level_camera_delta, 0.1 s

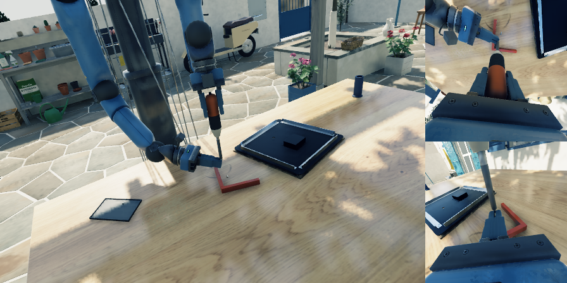R -63 508 752, 95 23 -19, -19 -1 -98, 2. L -49 315 743, 4 97 -24, 99 -1 11, 38. Base. Camera 1342, -8 49 87, 99 16 0

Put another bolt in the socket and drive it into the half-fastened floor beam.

R500498500500500499502 L500503500500500500491 B500500500
